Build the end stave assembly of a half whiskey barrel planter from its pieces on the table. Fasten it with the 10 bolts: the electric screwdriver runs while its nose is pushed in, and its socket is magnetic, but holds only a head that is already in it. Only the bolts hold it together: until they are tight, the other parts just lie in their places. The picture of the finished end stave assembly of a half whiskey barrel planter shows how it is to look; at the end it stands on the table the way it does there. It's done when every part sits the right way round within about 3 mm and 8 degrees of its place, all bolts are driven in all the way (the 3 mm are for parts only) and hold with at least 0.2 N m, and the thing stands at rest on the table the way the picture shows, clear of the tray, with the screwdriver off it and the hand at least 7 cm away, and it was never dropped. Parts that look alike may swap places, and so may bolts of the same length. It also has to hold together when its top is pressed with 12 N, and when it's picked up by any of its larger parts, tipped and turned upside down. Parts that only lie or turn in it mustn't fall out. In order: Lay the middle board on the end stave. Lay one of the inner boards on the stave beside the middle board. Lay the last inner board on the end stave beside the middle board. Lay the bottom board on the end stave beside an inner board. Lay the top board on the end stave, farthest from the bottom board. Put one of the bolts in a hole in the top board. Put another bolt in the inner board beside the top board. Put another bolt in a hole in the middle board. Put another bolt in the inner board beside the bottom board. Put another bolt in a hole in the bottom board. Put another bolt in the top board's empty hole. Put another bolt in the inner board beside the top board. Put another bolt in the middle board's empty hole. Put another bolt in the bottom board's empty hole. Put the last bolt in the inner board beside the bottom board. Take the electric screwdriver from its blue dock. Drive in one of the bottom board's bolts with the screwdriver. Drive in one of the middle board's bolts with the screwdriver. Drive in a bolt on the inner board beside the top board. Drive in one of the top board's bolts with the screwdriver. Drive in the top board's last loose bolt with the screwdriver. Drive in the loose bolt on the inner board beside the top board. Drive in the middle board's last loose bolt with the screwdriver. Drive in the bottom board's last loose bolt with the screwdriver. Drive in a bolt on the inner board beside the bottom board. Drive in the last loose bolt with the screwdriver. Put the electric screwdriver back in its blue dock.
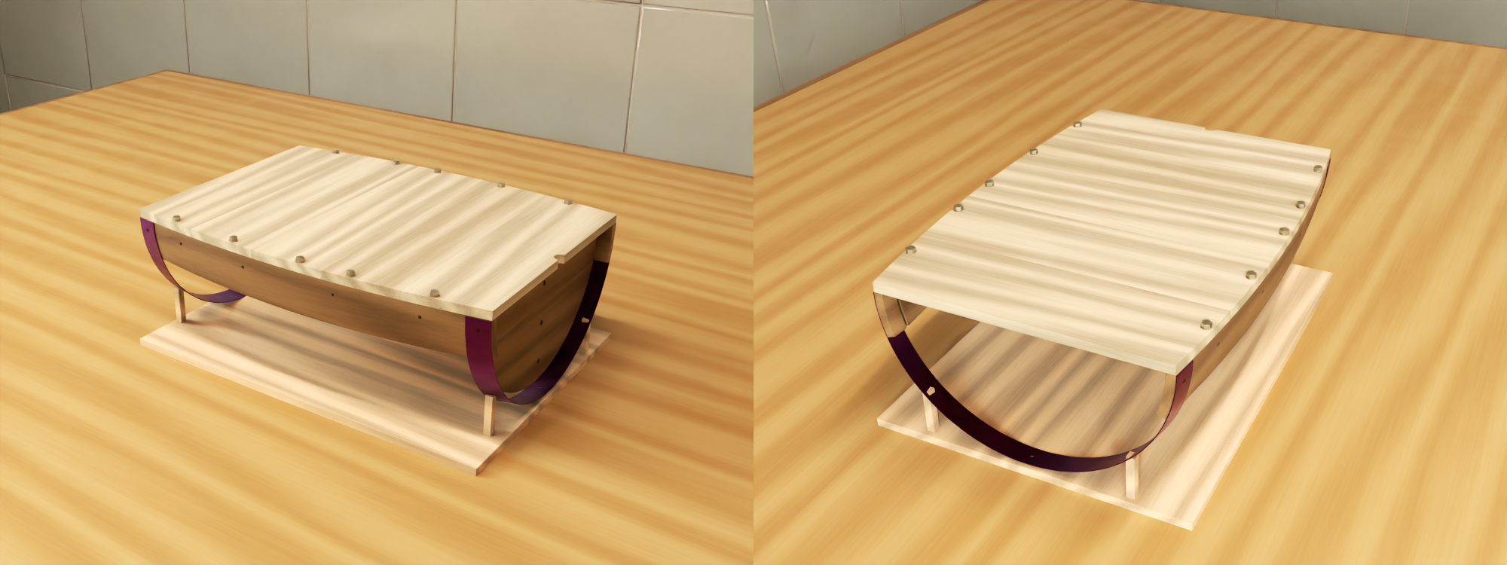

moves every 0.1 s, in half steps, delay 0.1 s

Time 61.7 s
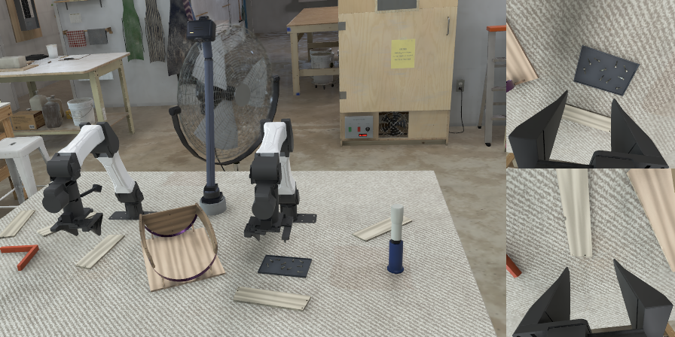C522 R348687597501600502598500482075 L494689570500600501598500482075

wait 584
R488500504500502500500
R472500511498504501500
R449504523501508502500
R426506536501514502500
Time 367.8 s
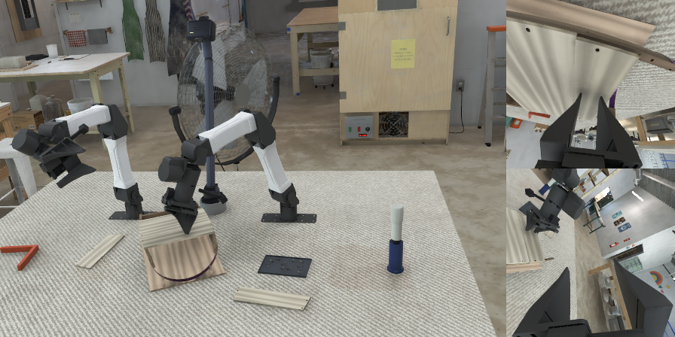C522 R364622589578515439488408462075 L427683585459590482532496405030

hold
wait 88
L535528510508498485500
L537528510
hold
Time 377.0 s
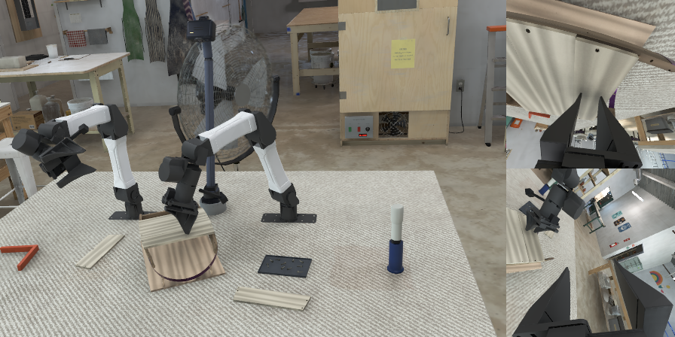C522 R364622589578515439488408462075 L427683585459589482532496405030

hold
hold
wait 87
L530524509506498485495
L525516505507498487500
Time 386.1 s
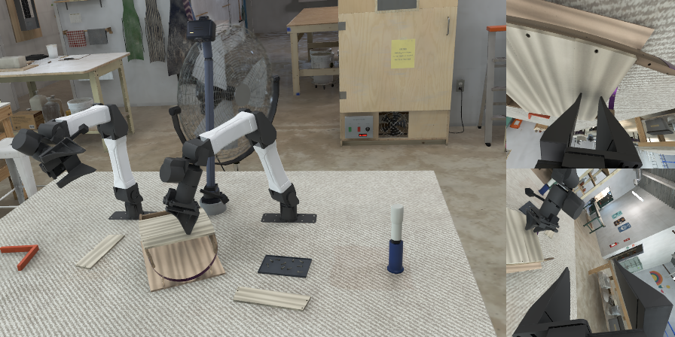C522 R364622589578515439488408462075 L428683585459590483532496405028

L518508499506500490495
L510498490503500494500
L503490476500500500495
L501486468497500504500
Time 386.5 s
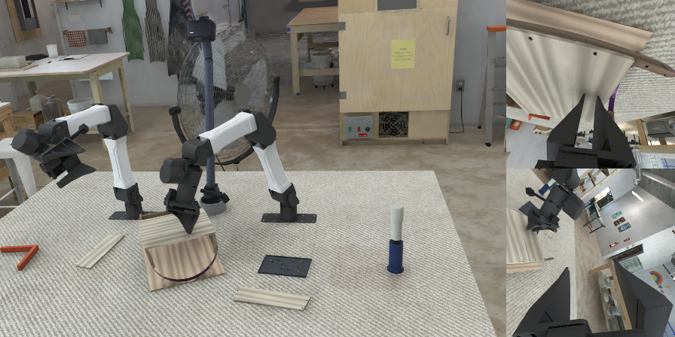C522 R364622589578515439488408462075 L429683584461591484532498405015

L503488469497500504495
L506494474
L509500475502500499497
L507504476
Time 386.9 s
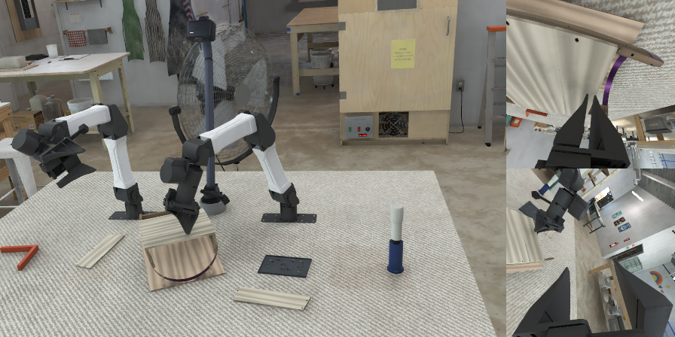C522 R364622589578515439488408462075 L429681579459589483532497405004

L505506475502500499497
L502510483
L498514492
L496512500
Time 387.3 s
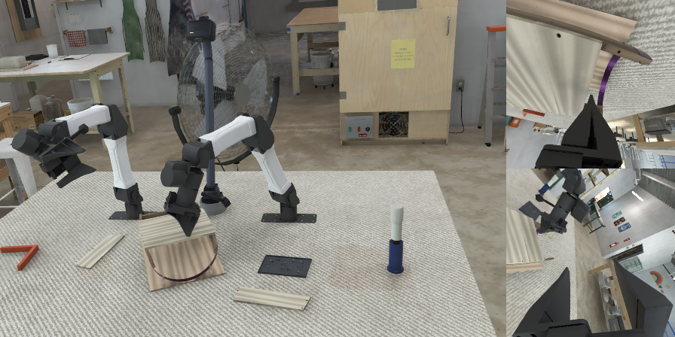C522 R364622589578515439488408462075 L430682575459590483532497405000

hold
L500512500500500500500
hold
hold
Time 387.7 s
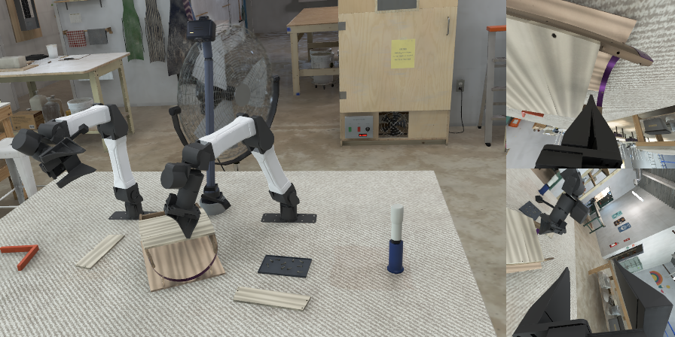C522 R364622589578515439488408462075 L429683575459589483532497405000

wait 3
L498500505
L495498512503502501500
L493498517
L493500524505502502500
L494502526
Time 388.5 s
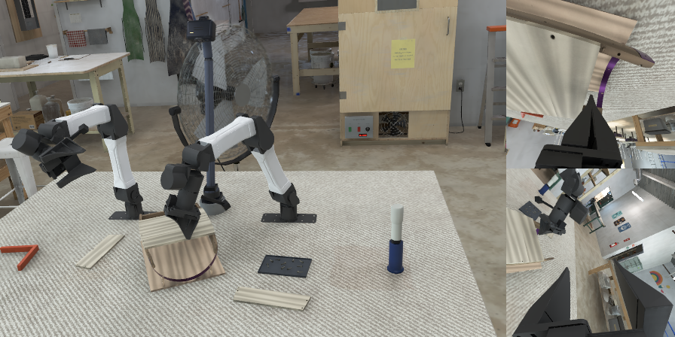C522 R364622589578515439488408462075 L429684576459589483532496405000

L494502526507504501500
hold
L494502526
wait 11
L494500523
L499492514508502498500
L506480503
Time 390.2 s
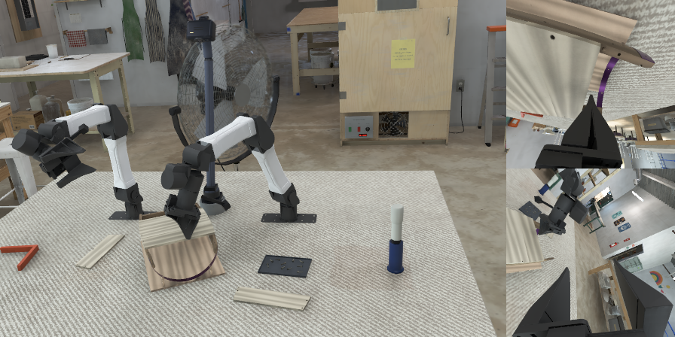C522 R364622589578515439488408462075 L429684576459589482532496405000

L518466495504496498500
L535460488501490497500
L564480479501480493500
L597502473503472489500
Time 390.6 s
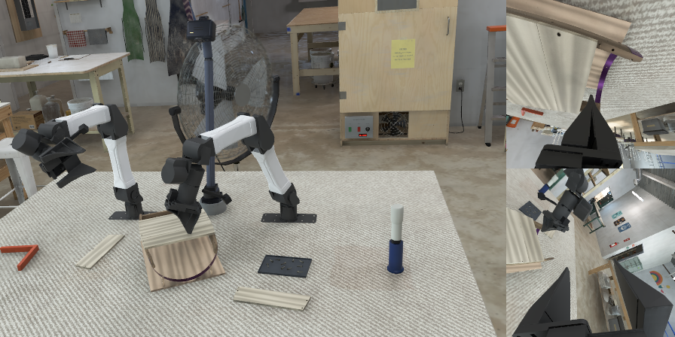C522 R364622589578515439488408462075 L434679574462591482537497407000

L616514476504468486500
L628518485503464485500
L629518494503464485500
L632520501505464484500
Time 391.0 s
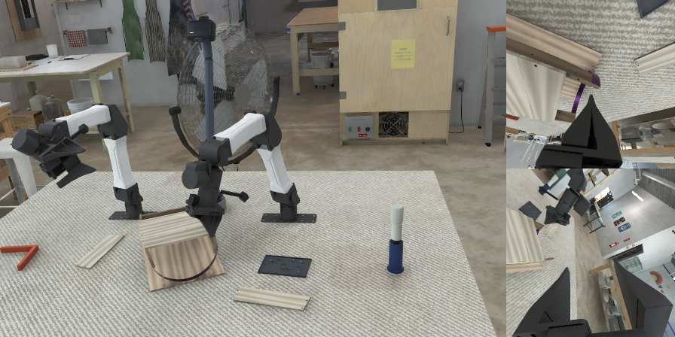C522 R364622589578515439488408462075 L454682570474594477554494416000

L633522510506462485500
L630524521506462485500
L624526531506464485500
L614524534507466487500
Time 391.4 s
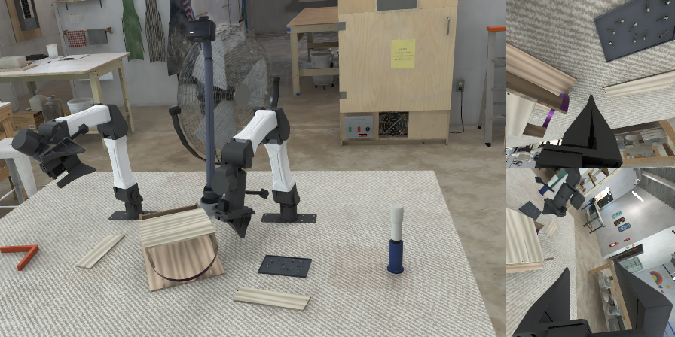C522 R364622589578515439488408462075 L477686572488596476570491430000

L597522532507470487500
L581518527506476490500
L559512520503482494500
L540508515503488496500
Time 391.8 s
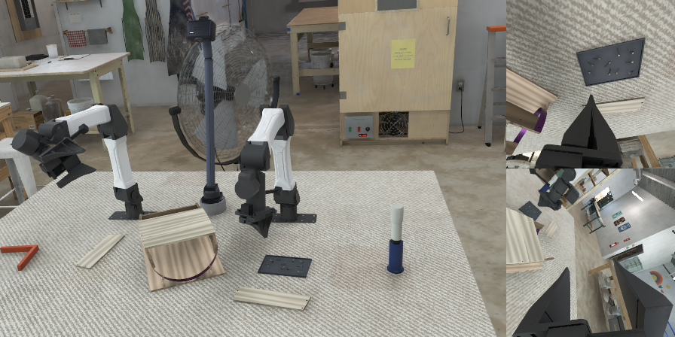C522 R364622589578515439488408462075 L492689577498598479580489440000

L521504509501492497500
hold
L505500502
hold
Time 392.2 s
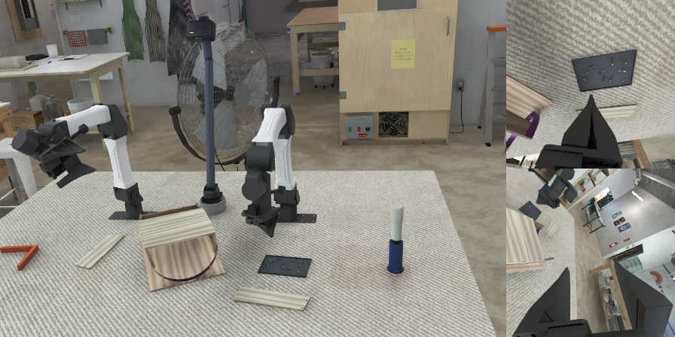C522 R364622589578515439488408462075 L494690578499598480581489443000

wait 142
R504510498501502502500
R509528495502502508500
R510556493506506519500
R509582488508506532500
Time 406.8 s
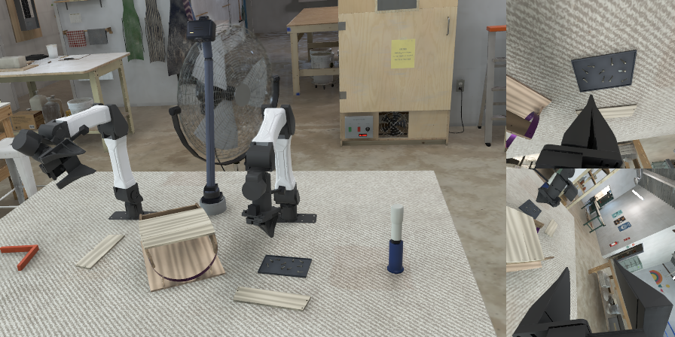C522 R365625588577517439490408461075 L494690578499598480581489443000

R509606491509508543500
R509628495514506551500
R505644504517504557500
R500650516519498560500
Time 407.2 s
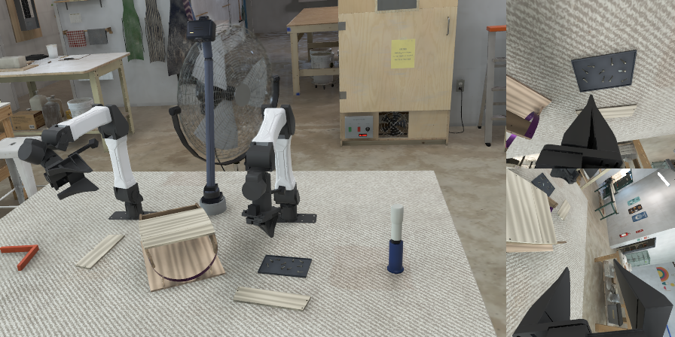C522 R366644587567540437511411456075 L494690578499598480581489443000

R492646532521494564497
R485642544524488565500
R480634559526482565500
R473630572526474565500
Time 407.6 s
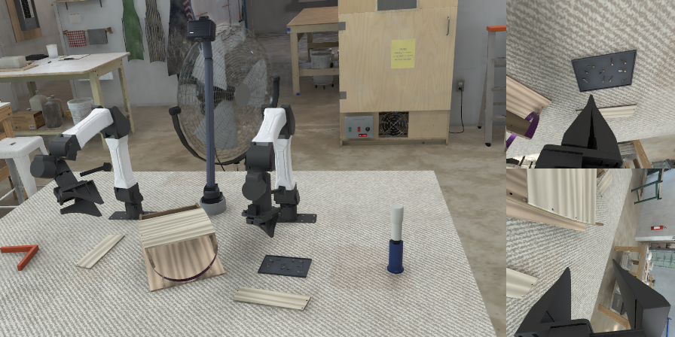C522 R364669591549569446544428447072 L494690578499598480581489443000

R466622584529468566500
R458612591533464566500
R452598596535460565497
R449580598536456562507
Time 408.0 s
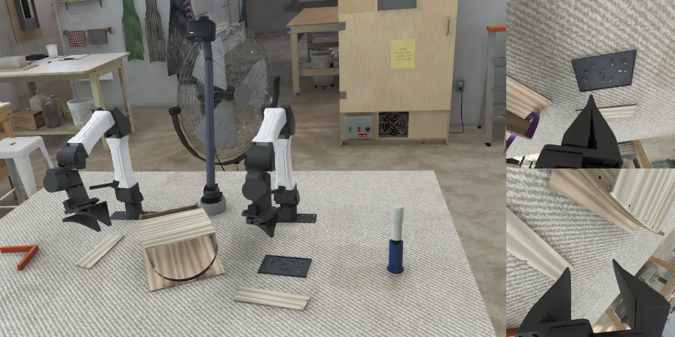C522 R358690605525592468576461448071 L494690578499598480581489443000

R450566588533458553500
R457554569527466542500
R468546547520476528500
R482546526511486517500
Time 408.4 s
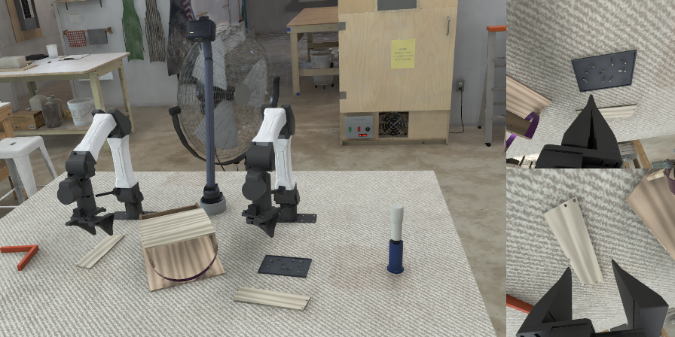C522 R350701619501599489593495463069 L494690578499598480581489443000

R491544514507492508500
R499542507
R500530504
R501518502502498499500
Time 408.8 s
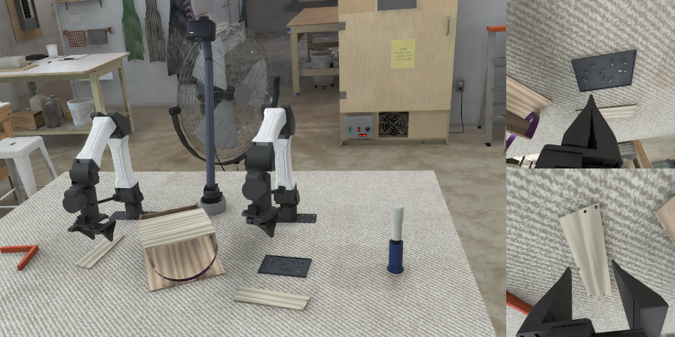C522 R349708621496600492594501467069 L494690578499598480581489443000

hold
hold
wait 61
R500508500
R498514501502500499500
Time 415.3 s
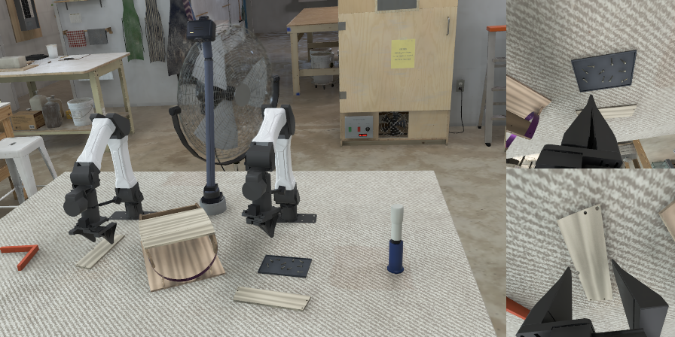C522 R349709621496600493594501467069 L494690578499598480581489443000

R500520500
R500522500
R499520498
R499516498
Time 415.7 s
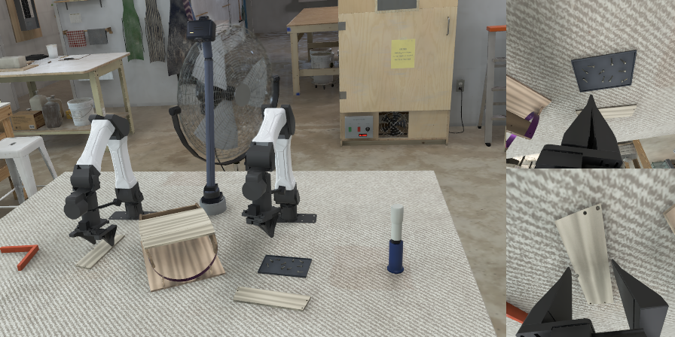C522 R348712621496600493594501467069 L494690578499598480581489443000

R499512498
hold
hold
hold
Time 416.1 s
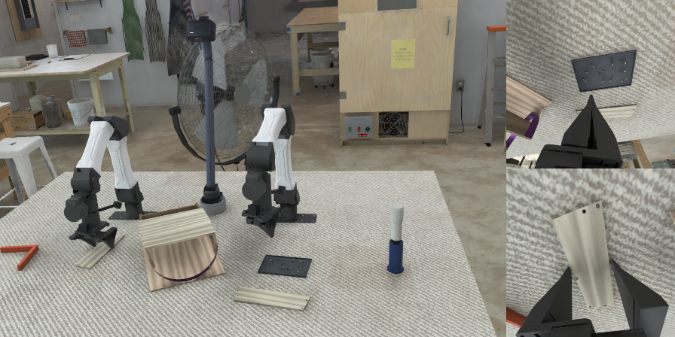C522 R348713620496600493594501467069 L494690578499598480581489443000

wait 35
R500500500
R500498500500500500495
hold
R497498499500500500495
hold
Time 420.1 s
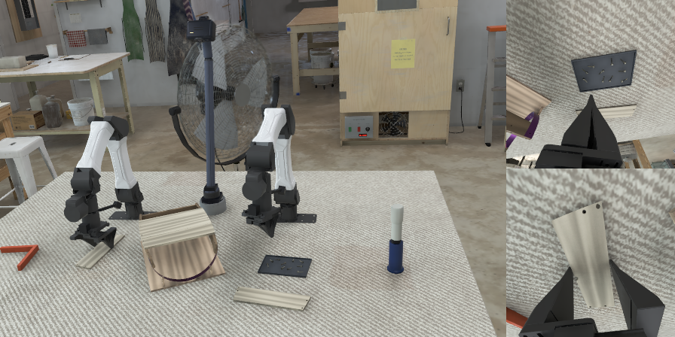C522 R348713621496600493594501467062 L494690578499598480581489443000

R499498498499500498495
hold
R499498498500500500495
hold
R499498498500500500504
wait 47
L502498499498498501506
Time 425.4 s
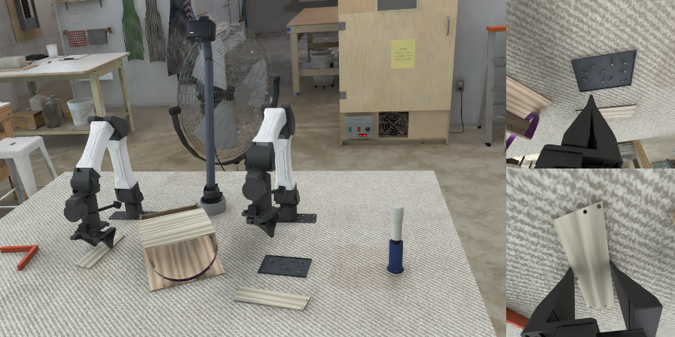C522 R348713621497600493594501467061 L494690578499598480581489443000

R499488498 L490498499500498504500
R499474498498500501500 L471498497501498511509
R505454484488494499500 L446494497503494519500
R514440463473486496500 L418490496507488530507
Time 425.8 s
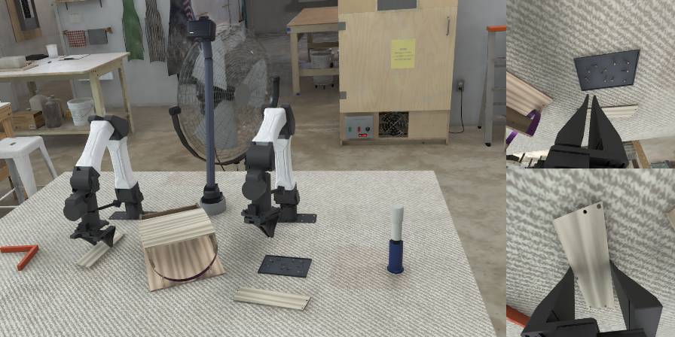C522 R349710620497600492595501468061 L490690578494598480583493444008

R528428442456472494500 L394484501512484539500
R539420429443458495500 L378480505516482546507
R547410422432448496500 L369472510519482549500
R551402418427446499500 L368462512524482548507
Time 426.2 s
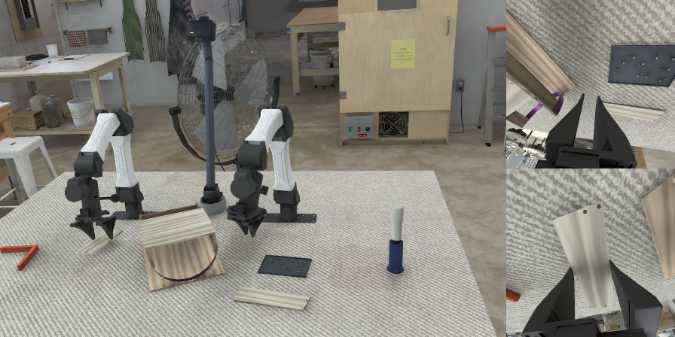C522 R354697609505593463599491490061 L470686578471595486586519453022

R555406425424444502500 L370454516528482548500
R559414429420442504500 L371448522532484546508
R563420441416438509500 L373442530536486546500
R565418449414438513500 L374438536540488544507
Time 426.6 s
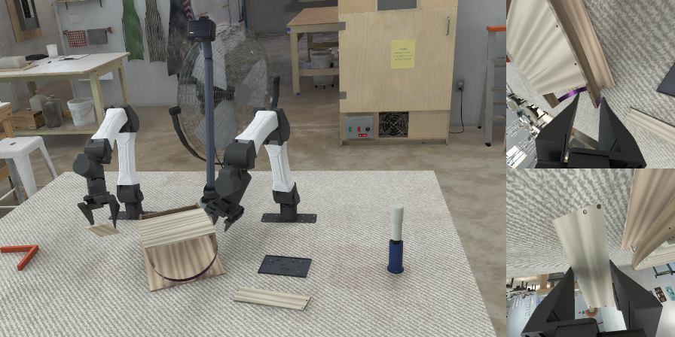C522 R364683597522568430596497527061 L448678582447585498580550468037

R570410465411440516500 L380430542545492541500
R572402477408442520500 L385422544549494540508
R575398496408444523500 L392414549552498538500
R576398514409446524500 L401408552555500534508
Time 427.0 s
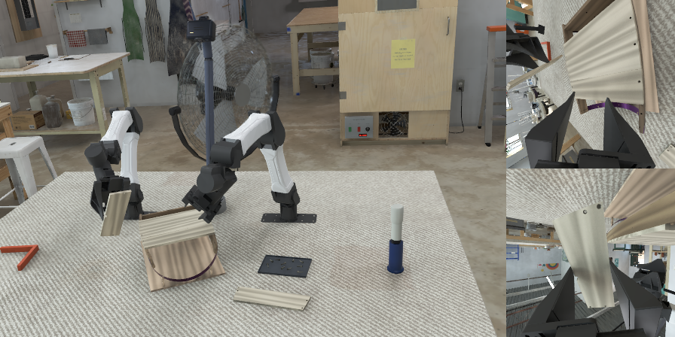C522 R375668592544530415581528552061 L428665589428567516566574488052

R573402531411452525500 L408406557558504532500
R569406543413456524500 L415404557561508528507
R559416550421462522500 L427406558561512524500
R548430551431470519500 L439410551556514520500
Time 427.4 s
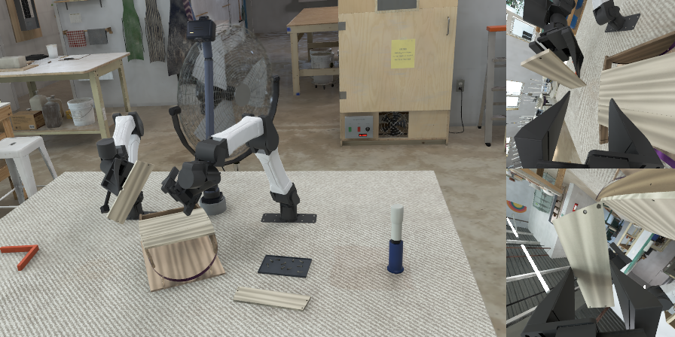C522 R387653598564498423560564548061 L414649598419544538552584514067

R536446546445478516500 L454426545547514515500
R526460536460484510500 L466446541535510510500
R515474524474490507500 L470468537523506506500
L469490531513502502505
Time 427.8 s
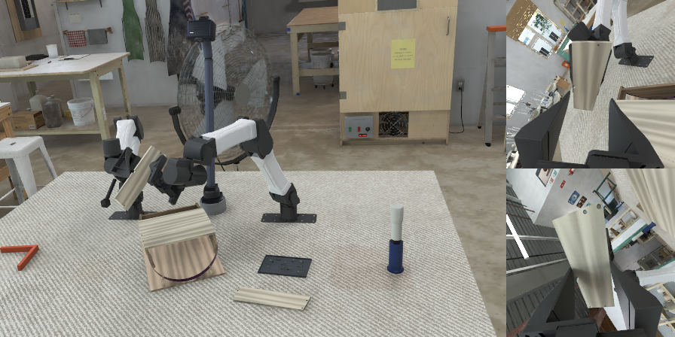C522 R392647604572485433550579536061 L406639605419528551547583530067

R504490507 L469500526
R505492504494498501500 L472500524501500502497
R502492504 L480498518
L489496513
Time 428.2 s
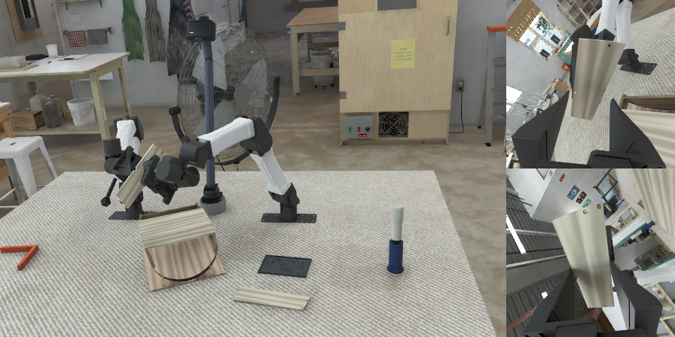C522 R392646605573484433549580535061 L401639609419526552547582532069

hold
hold
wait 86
L497498506
L488500511499498503500
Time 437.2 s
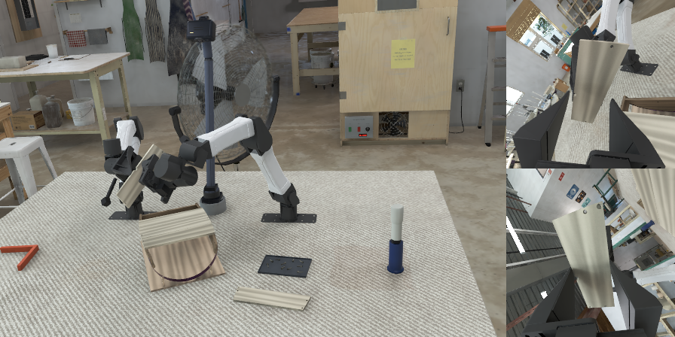C522 R392646605573484434549580535061 L401639610419526552547582532069

R501492502 L484502516
L482502517
L484500513501498502500
L487498509
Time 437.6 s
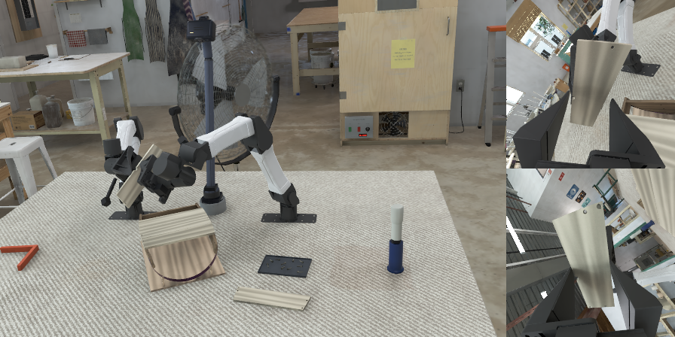C522 R392646605573484434549580535061 L398640612418525551546583532069

L492498507
hold
L500496504
hold
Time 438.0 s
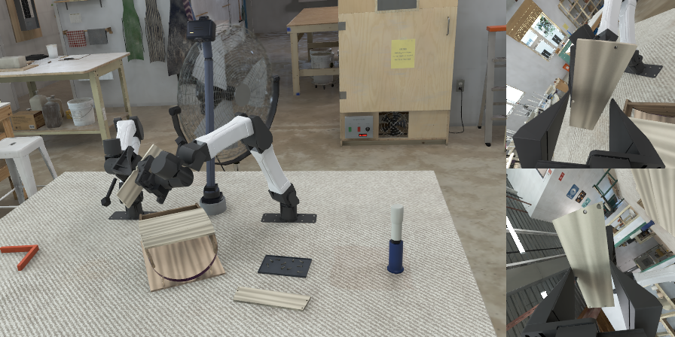C522 R392646605573484434549580535061 L397640612418524551545583533069

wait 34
L497498504
L496498502498500501495
hold
hold
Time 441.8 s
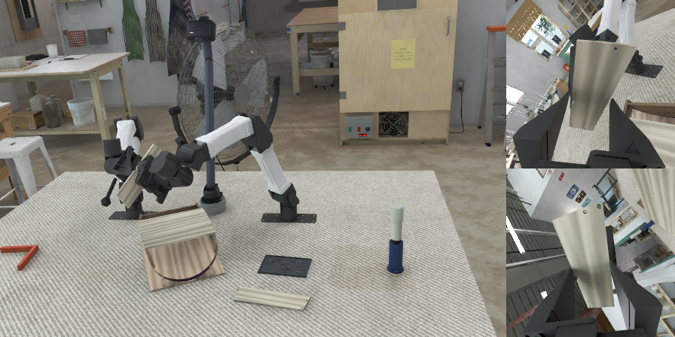C522 R392646605573484434549580535061 L397640613418524551545583533064

L498498501500500500495
hold
L498498501498500501495
hold
L497500504500500500495
hold
L498500501
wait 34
R501492502496500500514
R500492500
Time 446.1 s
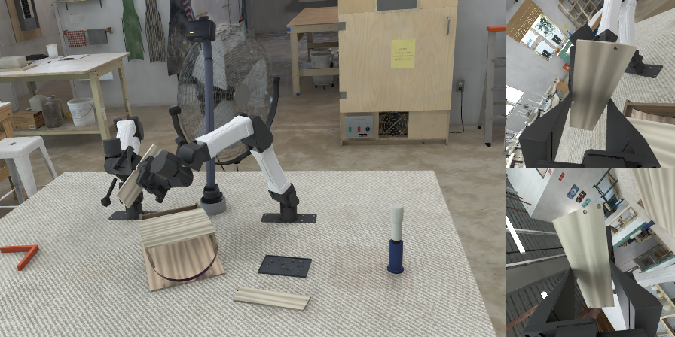C522 R392646605573484434549580535061 L397640613418524551545583533061

R496492497497502499500
hold
R499496498
hold
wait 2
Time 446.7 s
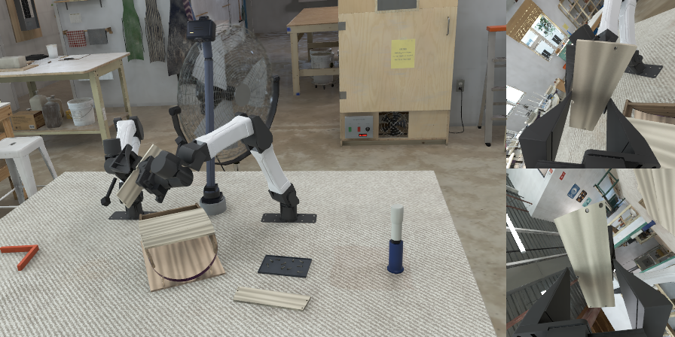C522 R392646605573483433549580534075 L397640613418524551545583533061

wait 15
R496498500
R487504509502500499500
R474510519504502498500
R459514529
R447514529505508497500
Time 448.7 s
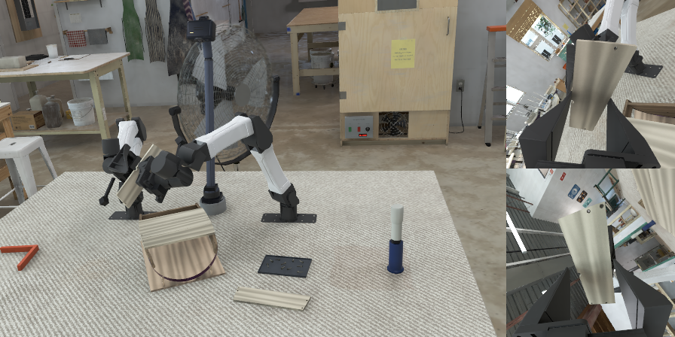C522 R388646607572483433550579534075 L397640613418524551545583533061

R430508506512522493500
R415502478518538488500
R397504453525552484500
R379500445526564486500 L496500502497500499500
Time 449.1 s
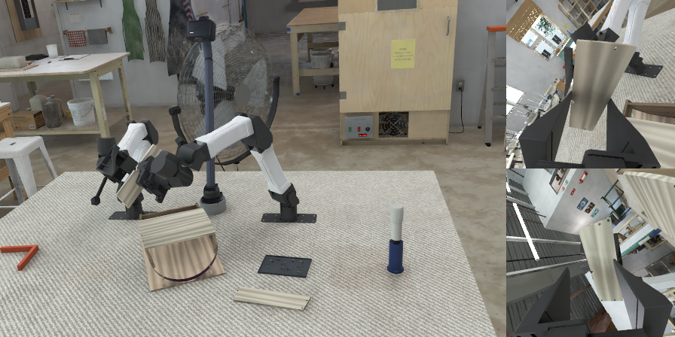C522 R375648605557487419561573531075 L397640613418524551545583533061

R368506444531572486500 L490510510490500499500
R364518451535572488500 L482522521482502496500
R366526450535568490500 L473542538464504492500
R367530443535564493500 L469562551448508487500
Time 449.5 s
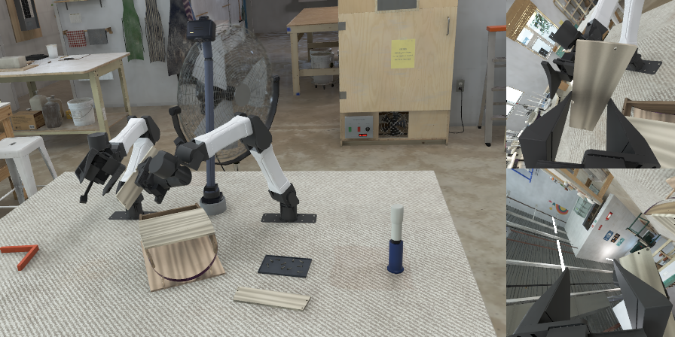C522 R352650596518501402576563515075 L394644616419532549548584525061

R372534435532560496500 L474584562429514482500
R377542432531558499500 L485598565417522477500
R384546438530554502500 L503602560411530473500
R391548445531550503500 L519594551409538470500
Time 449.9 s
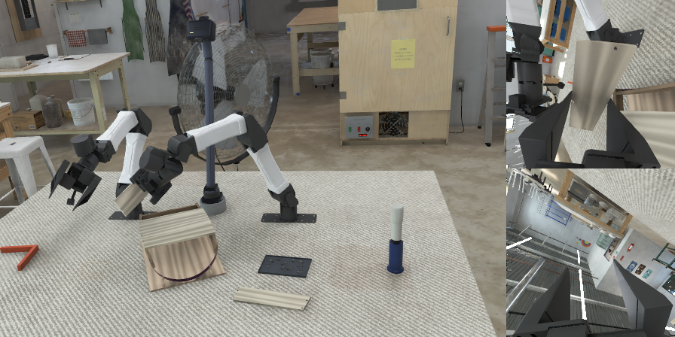C522 R331656585484519403579561499075 L391661627430562535559578480061

R408546456528542505500 L535582540409546467500
R426542465523536506500 L548566531411552466500
R446536477518526504500 L559548520417558465500
R461526487513518502500 L560532511425558466500
